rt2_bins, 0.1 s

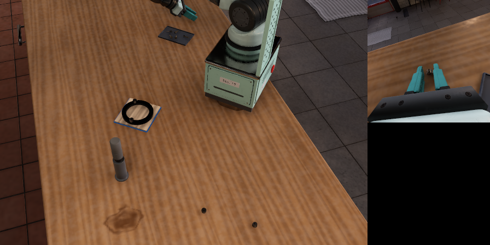R 392 -392 784, -63 -45 -63, -58 82 0, 26. Camera -339 1163 1928, 30 -59 -75, -89 -45 0

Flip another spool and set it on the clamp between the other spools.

0 128 128 127 122 136 127 185
